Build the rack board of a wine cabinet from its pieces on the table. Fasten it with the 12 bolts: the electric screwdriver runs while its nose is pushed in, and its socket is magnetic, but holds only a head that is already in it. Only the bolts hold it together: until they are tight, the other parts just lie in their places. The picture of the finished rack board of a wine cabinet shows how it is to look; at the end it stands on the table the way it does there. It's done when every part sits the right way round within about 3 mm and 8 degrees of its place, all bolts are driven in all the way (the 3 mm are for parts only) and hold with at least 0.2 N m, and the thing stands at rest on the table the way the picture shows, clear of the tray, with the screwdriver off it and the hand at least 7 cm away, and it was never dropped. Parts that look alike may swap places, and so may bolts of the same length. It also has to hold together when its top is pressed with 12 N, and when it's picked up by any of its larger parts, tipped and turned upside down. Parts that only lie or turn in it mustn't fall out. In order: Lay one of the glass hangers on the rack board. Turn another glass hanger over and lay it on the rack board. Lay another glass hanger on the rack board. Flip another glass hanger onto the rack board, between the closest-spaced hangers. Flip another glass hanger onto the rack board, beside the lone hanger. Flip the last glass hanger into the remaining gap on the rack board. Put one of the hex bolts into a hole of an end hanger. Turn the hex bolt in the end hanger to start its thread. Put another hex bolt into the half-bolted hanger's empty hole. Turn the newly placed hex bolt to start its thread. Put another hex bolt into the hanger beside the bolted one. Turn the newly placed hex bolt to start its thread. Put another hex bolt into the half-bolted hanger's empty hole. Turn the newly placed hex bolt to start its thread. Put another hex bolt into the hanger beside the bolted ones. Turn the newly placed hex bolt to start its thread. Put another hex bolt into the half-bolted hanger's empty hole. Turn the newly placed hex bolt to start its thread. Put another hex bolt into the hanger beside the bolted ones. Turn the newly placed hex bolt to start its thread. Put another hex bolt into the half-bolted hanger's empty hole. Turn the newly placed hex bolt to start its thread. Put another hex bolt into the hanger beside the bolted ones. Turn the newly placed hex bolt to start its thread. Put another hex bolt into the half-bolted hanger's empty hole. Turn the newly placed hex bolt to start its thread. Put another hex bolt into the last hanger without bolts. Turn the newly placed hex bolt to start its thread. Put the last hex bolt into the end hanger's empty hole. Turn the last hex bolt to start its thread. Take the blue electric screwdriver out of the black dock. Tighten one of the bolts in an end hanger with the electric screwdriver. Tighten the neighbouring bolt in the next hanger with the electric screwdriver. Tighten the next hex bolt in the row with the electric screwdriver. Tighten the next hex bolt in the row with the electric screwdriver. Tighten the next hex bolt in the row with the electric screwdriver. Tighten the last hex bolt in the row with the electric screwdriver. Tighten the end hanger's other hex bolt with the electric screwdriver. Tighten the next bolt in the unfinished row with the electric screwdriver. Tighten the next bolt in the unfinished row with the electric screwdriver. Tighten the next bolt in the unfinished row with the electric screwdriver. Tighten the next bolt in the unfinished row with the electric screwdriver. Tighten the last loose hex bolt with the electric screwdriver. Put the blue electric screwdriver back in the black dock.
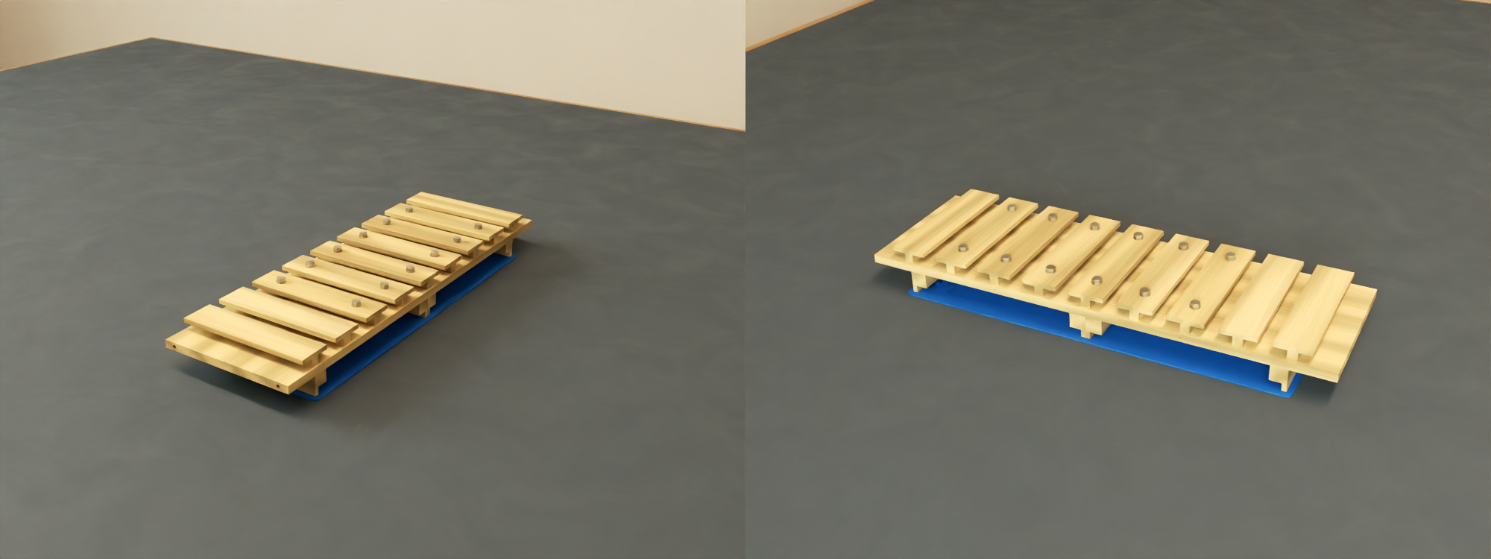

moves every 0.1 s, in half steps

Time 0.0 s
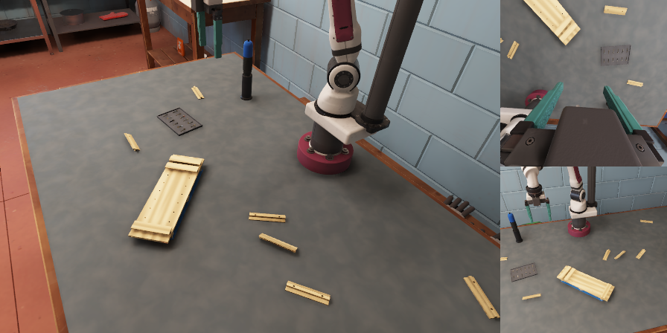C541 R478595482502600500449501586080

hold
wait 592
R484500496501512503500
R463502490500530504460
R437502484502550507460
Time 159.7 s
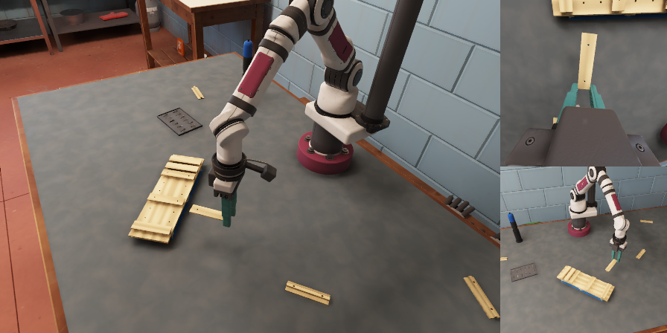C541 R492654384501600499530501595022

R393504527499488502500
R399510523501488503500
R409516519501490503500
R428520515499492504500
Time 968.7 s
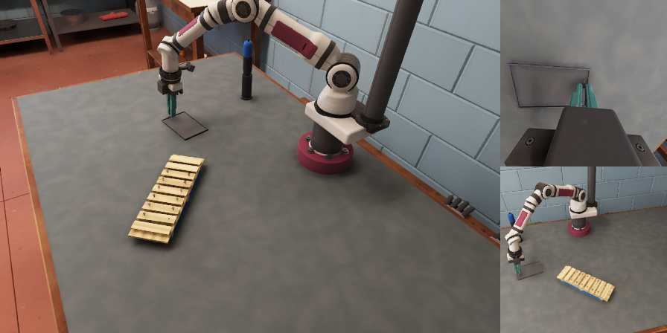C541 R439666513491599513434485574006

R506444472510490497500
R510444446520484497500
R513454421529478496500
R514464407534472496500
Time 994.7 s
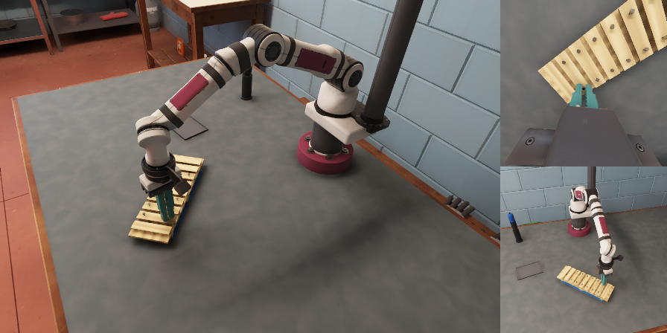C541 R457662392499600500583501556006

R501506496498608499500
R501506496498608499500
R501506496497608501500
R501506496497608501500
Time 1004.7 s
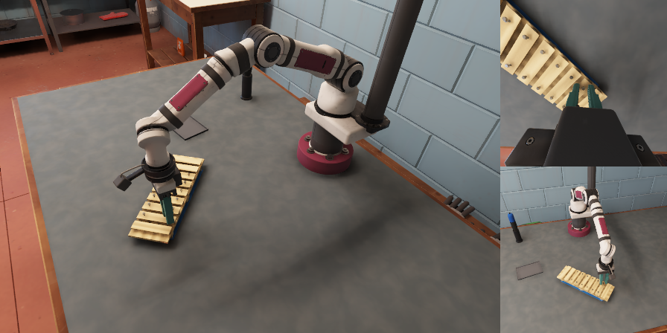C541 R458663391499600501547501412016

R501474498
R500460500
R499442502
R502420505
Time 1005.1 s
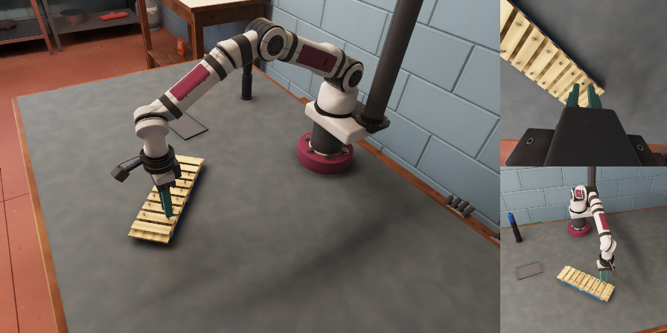C541 R458655391498600500547501412016

R506404517501498498500
R515400540503496497500
R521408562507494494500
R525422580507492492500
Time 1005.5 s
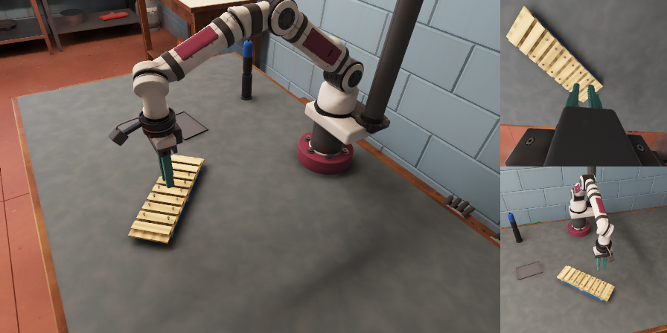C541 R461635398499600502549502413016

R529436592508492490540
R530450606511490489540
R532462613511490489540
R529472618511490489536
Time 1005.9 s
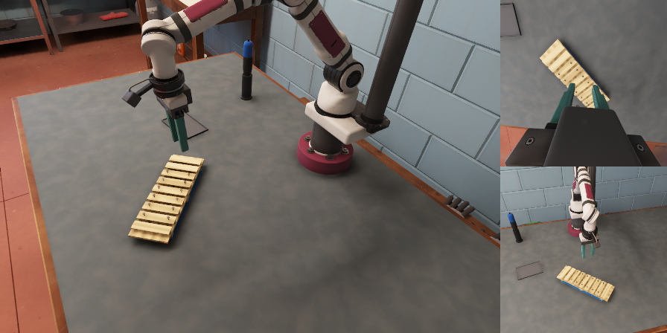C541 R466624418505600507555503416041

R529480618511490487500
R528488616513488488500
R531496615513488488500
R533500615512488490500
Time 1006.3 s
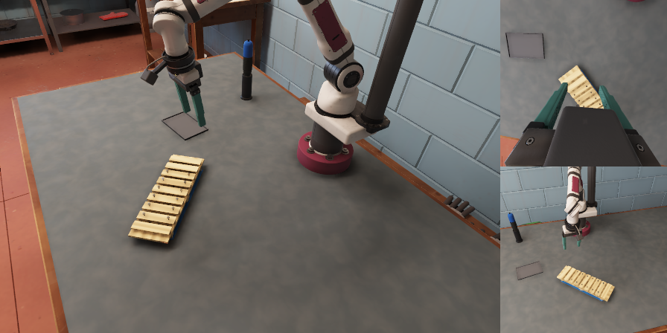C541 R472621442511598514561504421062

R536502617512488490500
R536502617511490489500
R535502616511490487500
R534502618512488490500
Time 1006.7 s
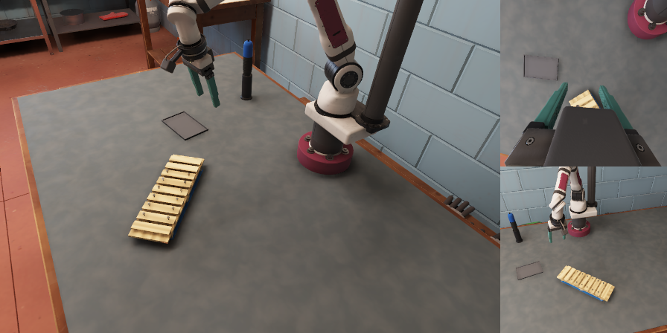C541 R479622465516597521567505426062

R534502618512488490500
R534500618512488490500
R533500620512488490500
R533498620512488490500
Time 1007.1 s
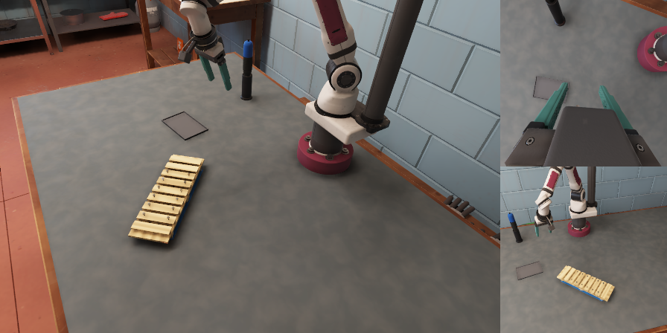C541 R486622489520594529574505432062

R531498619511488489500
R530498617512490490500
R530498617512490490500
R532498617512488490500
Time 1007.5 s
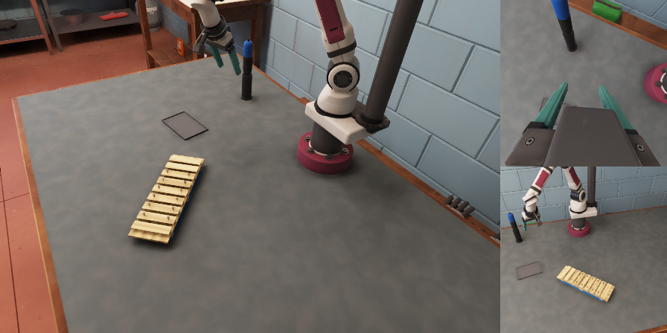C541 R492621513524590536578504438062

R534500618512488490500
R532500617512488490500
R530500610511488489500
R529498597510490491500
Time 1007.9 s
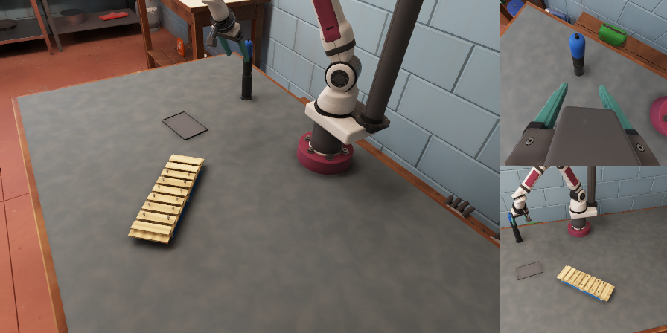C541 R499621537527586543583502445062

R526498578509492493500
R518498558508494495500
R510498540506494496500
R505500521
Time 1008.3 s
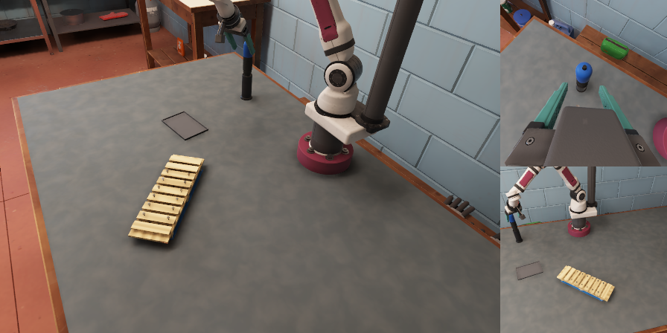C541 R503621549528583548586501449062

hold
hold
hold
hold
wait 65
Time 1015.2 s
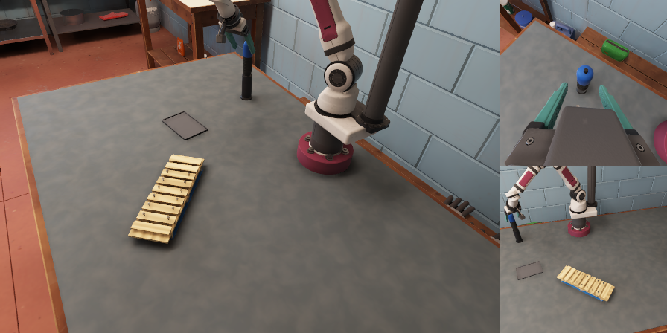C541 R503621550528583549586501449062

R502508505
R508524514
R514536520
R513540522
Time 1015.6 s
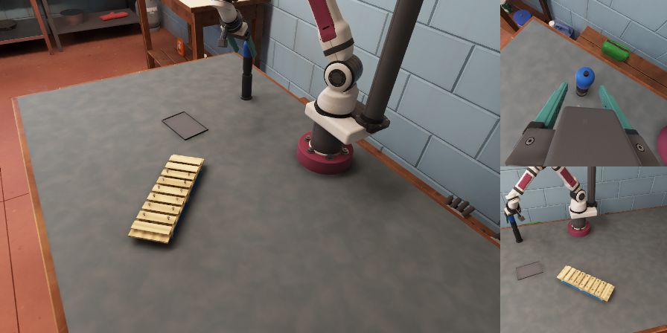C541 R505626553528583549586501449062

R513540522
R513540522
R512536518
R508526512
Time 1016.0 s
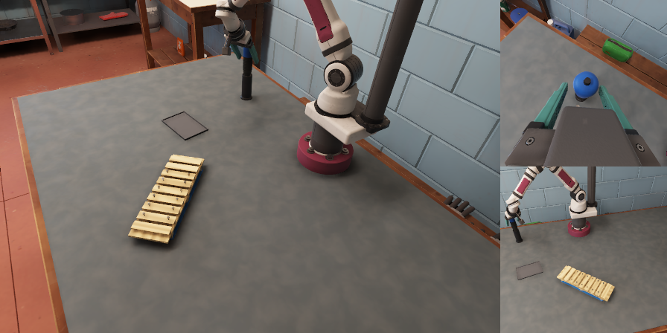C541 R507634557528583549586501449062

R503516508
R504510506
R502508505
R501506503
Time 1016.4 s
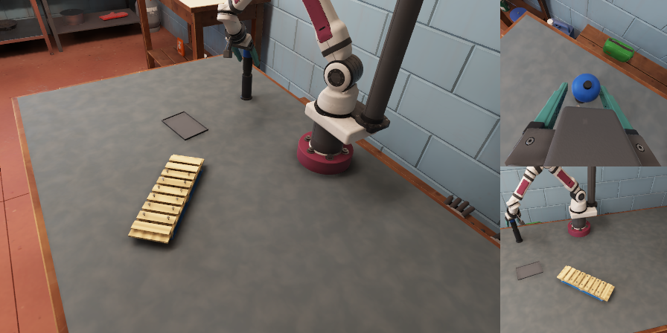C541 R508636558528583549586501449062

hold
hold
R500498500500500500460
R500500500500500500460
R500500500500500500460
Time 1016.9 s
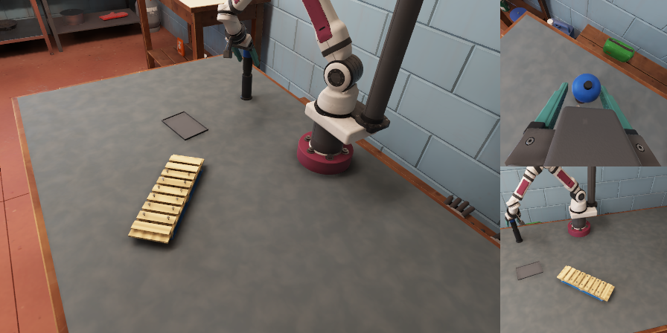C541 R508636558528583549586501449054

R500500500500500500460
R500500500500500500460
R500500500500500500465
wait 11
R500498500
R500492500
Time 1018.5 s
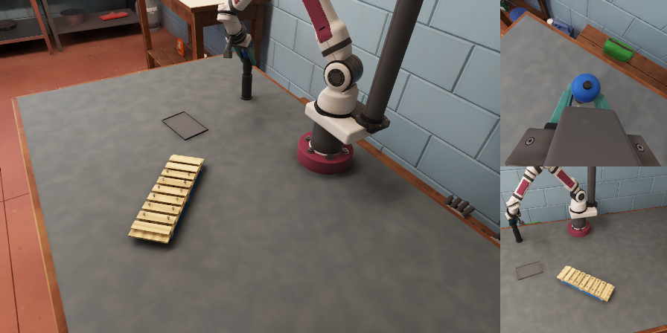C541 R508636558528583549586501449035

R500486500
R500482500
R500474500
R500454500
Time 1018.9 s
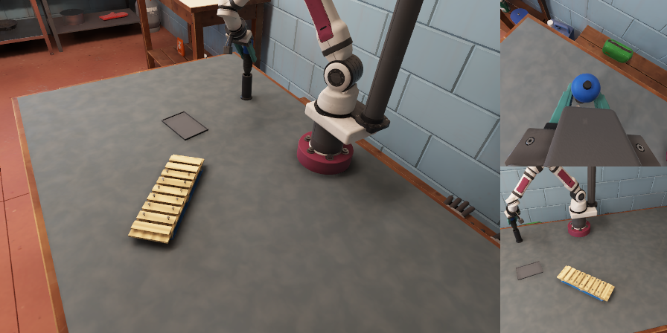C541 R508632558528583549586501449035

R498434499
R497424501
R497422501
R499422504
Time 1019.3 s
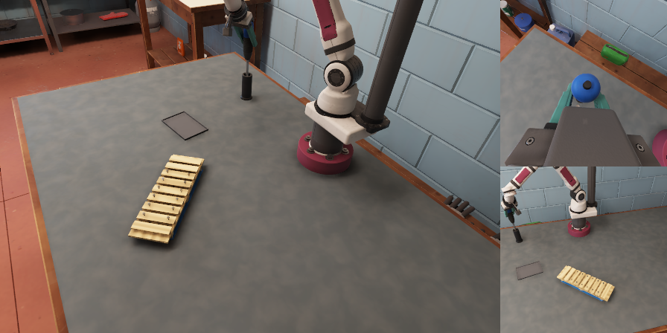C541 R508617558528583549586501449035

R494430498500498500500
R479458477491484496500
R462486453479468494500
R447502431468452490500
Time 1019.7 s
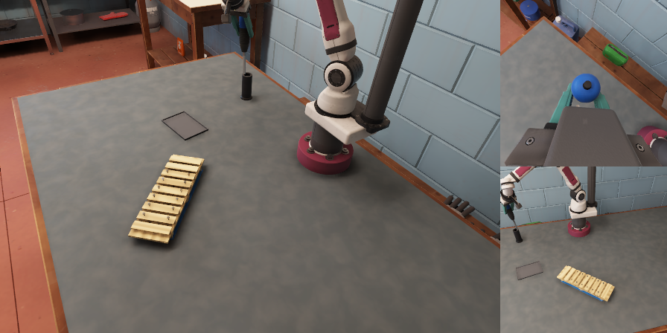C541 R503609552523587544593494463035

R436508415461438489500
R431512407459428491500
R430514404460422493500
R432516403462420494500
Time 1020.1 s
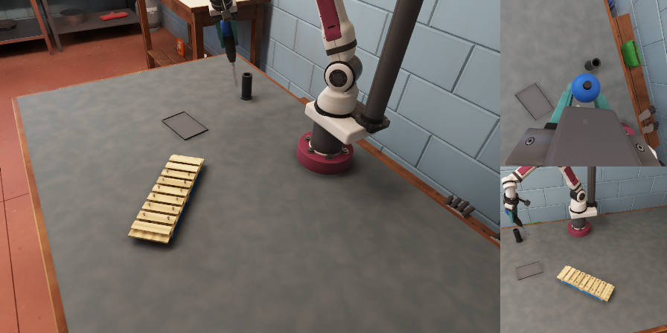C541 R489612534512595527597483516035

R435516402465418495500
R436516398467418498500
R437514396467418502500
R440510395470418506500
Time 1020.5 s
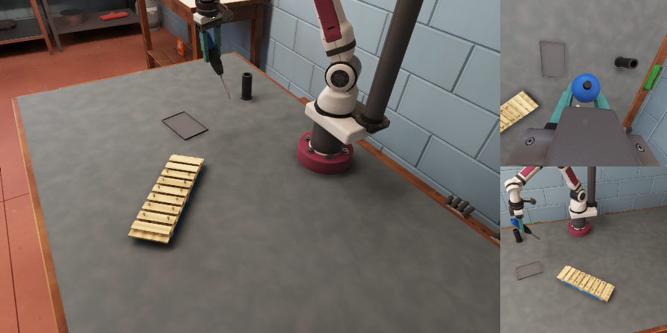C541 R476615513503600509572492569035

R443504392471416508500
R445498387474416511500
R448498386475418514500
R453492383476418517500
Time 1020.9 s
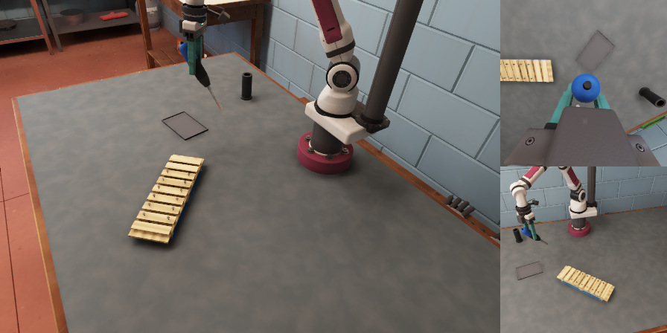C541 R464616490495599491521510597035

R459488384478418519500
R463486385480418524500
R465488386481418527500
R466484382482418530500
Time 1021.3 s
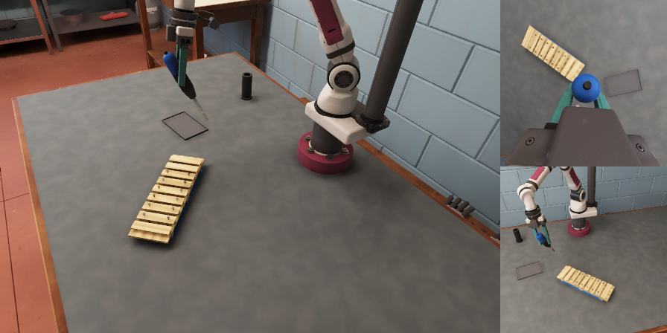C541 R457613466489596474462521590035

R471486382483420534500
R475494381483420538500
R480506385484422541500
R483518395487430540500
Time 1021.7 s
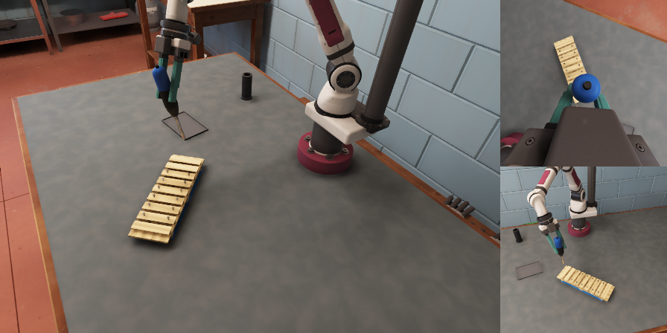C541 R451613442484589456416511553035

R484528413489442534500
R487534439491462524500
R488538463492482514500
R493536484
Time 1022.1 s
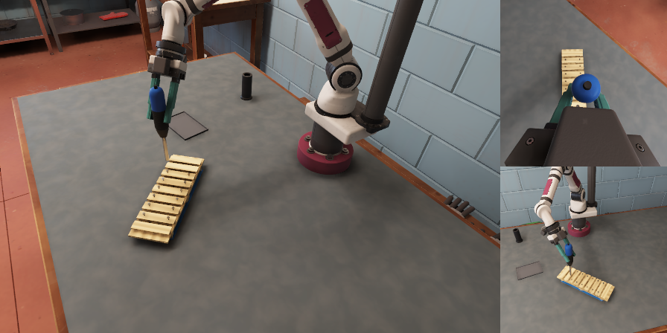C541 R449620430483583447405500532035

R495530496498502499500
R497516501
hold
hold
hold
